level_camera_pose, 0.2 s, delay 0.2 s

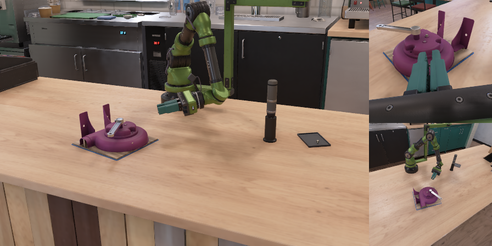R -96 506 1480, -97 16 -19, -22 -17 96, 8. Camera 614, -1 36 93, 100 2 0
R476627620403516481478483596008

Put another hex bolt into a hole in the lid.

R453628613401503486486496599006
